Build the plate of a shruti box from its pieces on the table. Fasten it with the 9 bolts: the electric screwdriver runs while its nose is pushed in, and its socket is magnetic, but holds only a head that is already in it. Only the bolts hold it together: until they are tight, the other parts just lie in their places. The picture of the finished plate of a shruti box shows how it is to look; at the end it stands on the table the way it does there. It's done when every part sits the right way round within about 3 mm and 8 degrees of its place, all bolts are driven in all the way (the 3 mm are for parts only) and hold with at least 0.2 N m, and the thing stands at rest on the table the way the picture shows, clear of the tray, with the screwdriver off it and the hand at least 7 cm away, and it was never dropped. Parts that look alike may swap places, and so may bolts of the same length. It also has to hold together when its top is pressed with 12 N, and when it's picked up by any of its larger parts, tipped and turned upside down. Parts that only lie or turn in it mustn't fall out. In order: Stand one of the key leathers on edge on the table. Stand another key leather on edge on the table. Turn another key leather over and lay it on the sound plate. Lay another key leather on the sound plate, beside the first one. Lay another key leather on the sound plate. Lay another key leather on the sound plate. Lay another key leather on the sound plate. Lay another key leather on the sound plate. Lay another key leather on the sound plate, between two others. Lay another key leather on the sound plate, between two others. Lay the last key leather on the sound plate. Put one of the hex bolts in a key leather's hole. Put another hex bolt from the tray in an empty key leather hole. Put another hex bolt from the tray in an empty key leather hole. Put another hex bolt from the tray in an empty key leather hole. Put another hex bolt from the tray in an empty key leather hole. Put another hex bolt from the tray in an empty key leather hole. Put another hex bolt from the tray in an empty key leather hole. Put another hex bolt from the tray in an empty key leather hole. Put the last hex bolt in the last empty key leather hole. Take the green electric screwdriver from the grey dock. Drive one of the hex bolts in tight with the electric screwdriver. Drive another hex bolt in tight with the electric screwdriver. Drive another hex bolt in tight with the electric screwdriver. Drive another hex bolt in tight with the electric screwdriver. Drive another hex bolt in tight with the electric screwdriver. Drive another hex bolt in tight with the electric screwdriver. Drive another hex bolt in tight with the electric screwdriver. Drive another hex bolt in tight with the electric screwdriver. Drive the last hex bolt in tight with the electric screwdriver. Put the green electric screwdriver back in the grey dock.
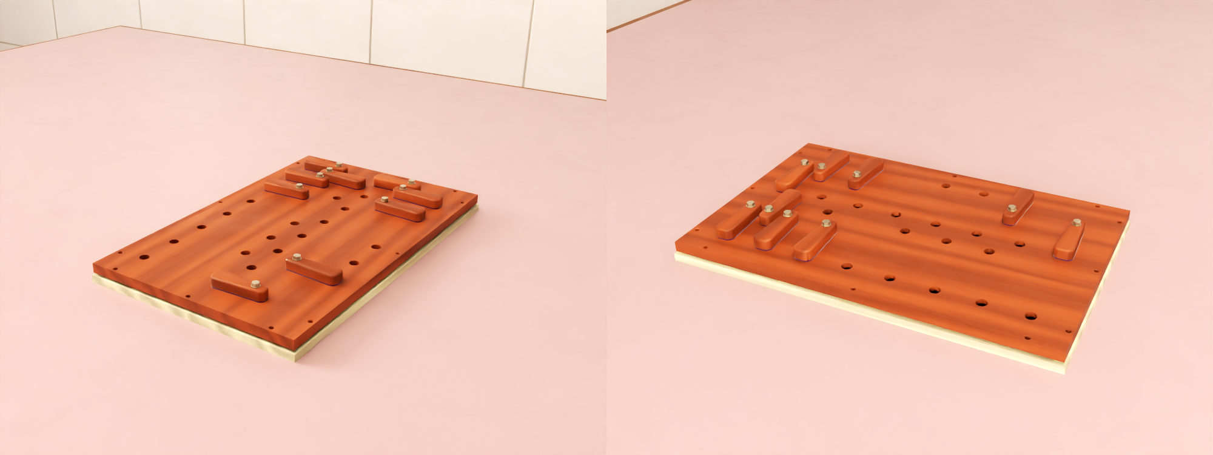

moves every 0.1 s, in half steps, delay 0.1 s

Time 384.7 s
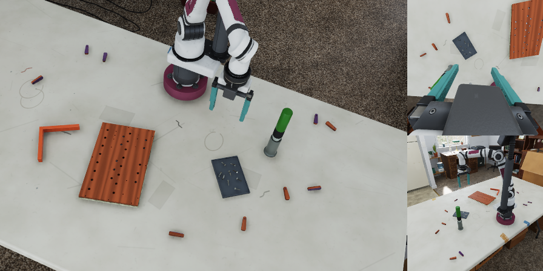C554 R540736439500600500408500539080

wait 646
R504496512500500498500
R510492525501498496500
R520494547505496491500
R529498568508494485500
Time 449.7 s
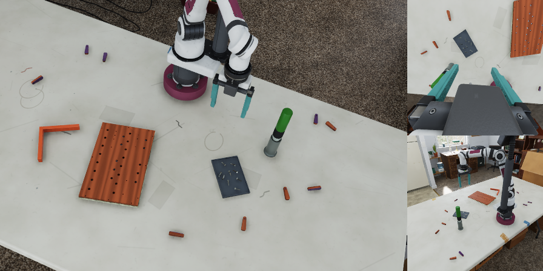C554 R541735443502600501408501538080

R540504583513494480500
R547510592518496477500
R552516595522498474500
R554518593524500472478
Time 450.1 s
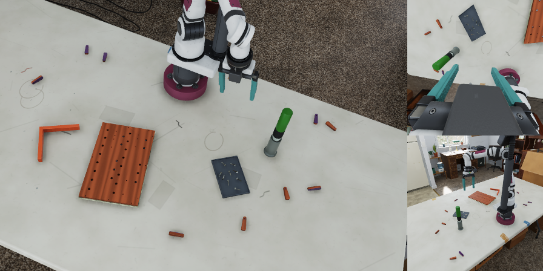C554 R550737460516598510407512536080

R555524590529504469500
R557528588533506466500
R562532581539512465500
R567536576545516464500
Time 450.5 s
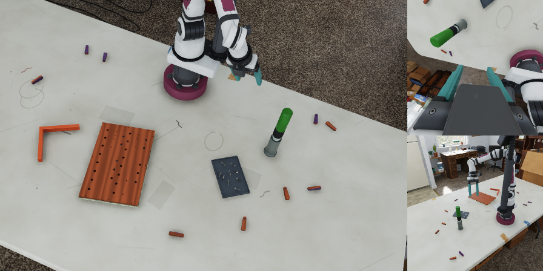C554 R562742479538588528413524542058

R570538570549522466500
R575540561552524469500
R579542552554526473500
R582544545555528477500
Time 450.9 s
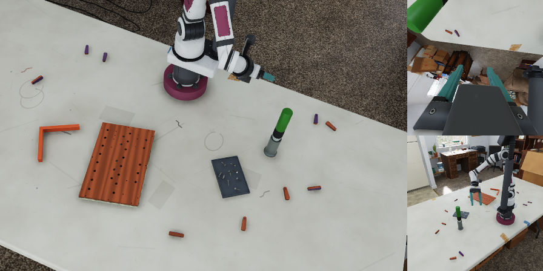C554 R575750492558567546424524560058

R583546539552530483500
R585550535547532488500
R586554529539534494500
R587558524534536496500
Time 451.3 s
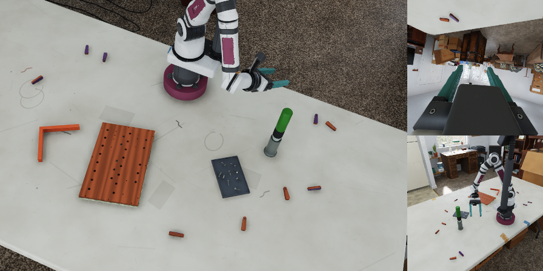C554 R596760502577538552443504582058

R586562518525538502500
R583564513517538507500
R576566508508538511500
R569568501502540514500
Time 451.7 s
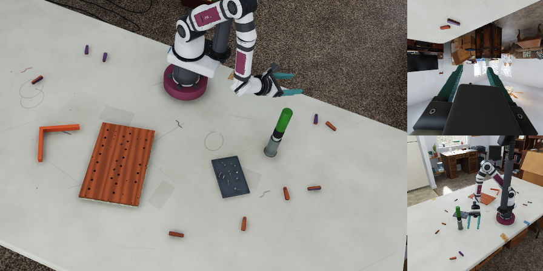C554 R612771506586532539462489592058

R562572496497540517500
R557572491490540516500
R556574485486538516500
R557576477486538514500
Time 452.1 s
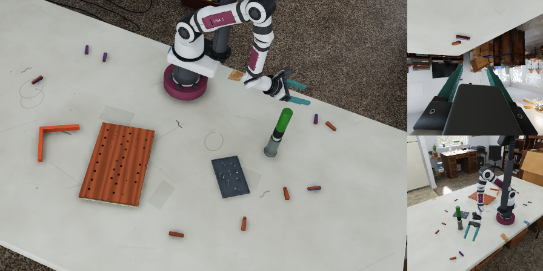C554 R628788505590542511493489599058

R558572472487534510500
R560562472487528504500
R549548478490518502500
R530534487494510501500
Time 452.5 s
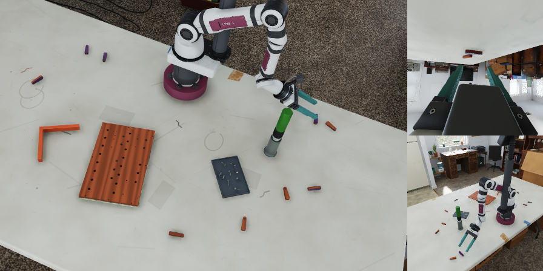C554 R641802500588546489514498599058

R515520493498506500500
R506508497
hold
hold
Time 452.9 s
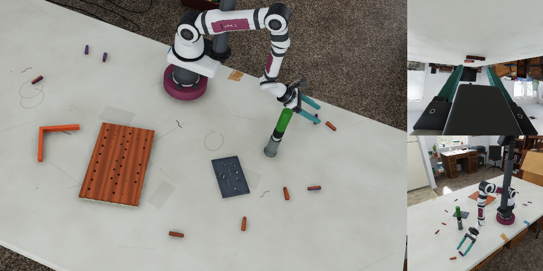C554 R643805499587546485517499599058

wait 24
R500504500
R500514500
R498520500
R498518498
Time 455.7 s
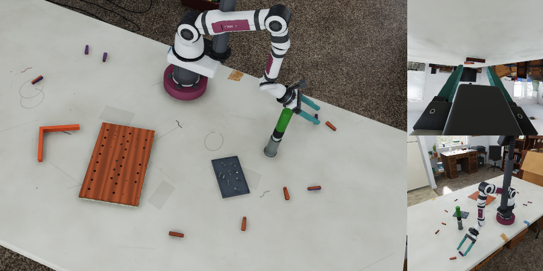C554 R644807499587546485517499598058

R498516498
R500514500
R500512500
R500508500
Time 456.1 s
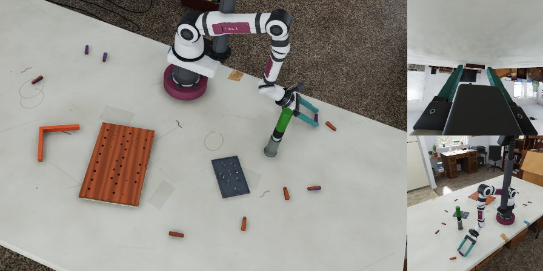C554 R643811499587547485517499598058

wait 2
R500502500500500500460
R500502500500500500460
R500502500500500502460
R498502502500500502460
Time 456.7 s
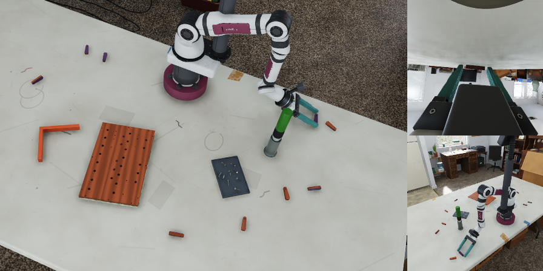C554 R643811498588546485517499598052

R498502502500500500490
R500502502500500500490
R500502500500500500490
hold
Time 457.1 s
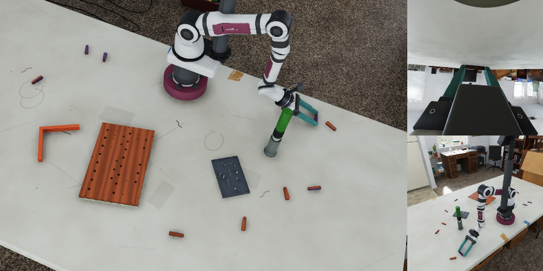C554 R643811499587546485518499598046

hold
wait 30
R500492502
R503476506502498500500
R518464523509490492500
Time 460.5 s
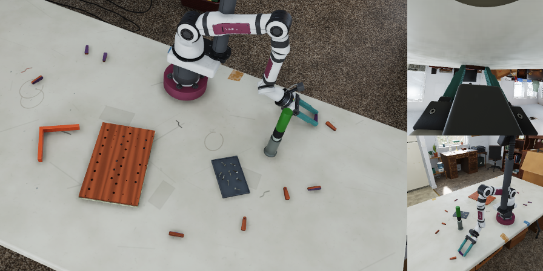C554 R643811499587546485518499598046

R534460547516482487500
R542464570526474486500
R543470588532466487500
R536478597537460488500
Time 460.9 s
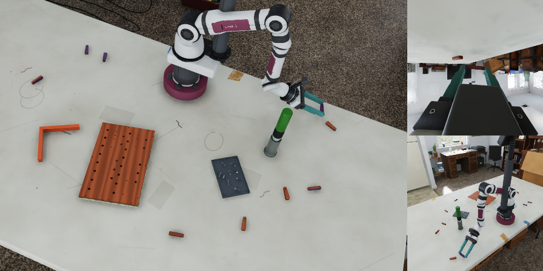C554 R649803508591541499506487599046

R525484603538456494500
R511490608538452500500
R500492609537450504500
R483494606534448513500
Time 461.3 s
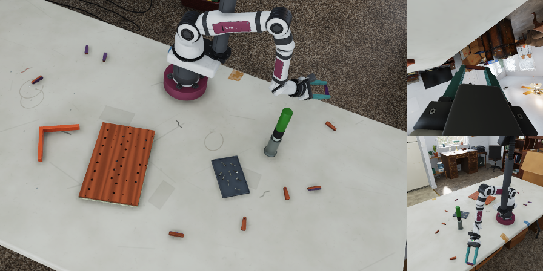C554 R654799529588533536478462590046

R466496603532446519500
R450498591527444526500
R438498579519444531500
R428500558510444535500
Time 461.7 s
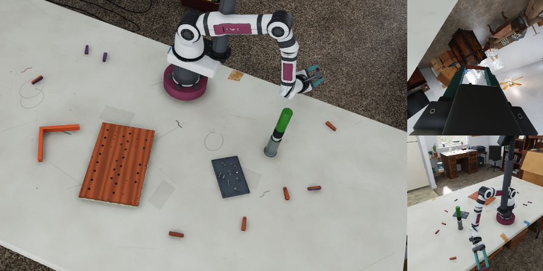C554 R648798550564530571455440566046

R420500541501446540500
R414502520491450544500
R413502500481454546500
R417502477473460545500
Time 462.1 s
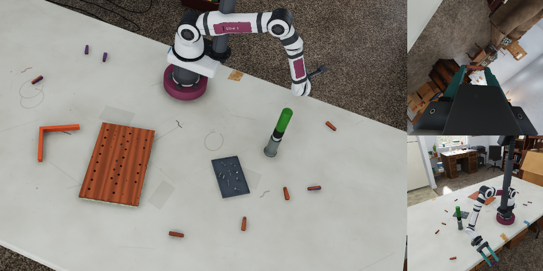C554 R631797559524542588453426548046

R424502458463466545500
R433502438454472542500
R443504424450476539500
R455506410445484533500
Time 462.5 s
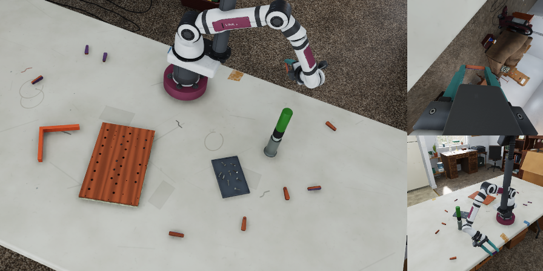C554 R616798550488564576464426557046

R467506400442488530500
R479508394439492526500
R487508393439496522500
R496512391440500518500
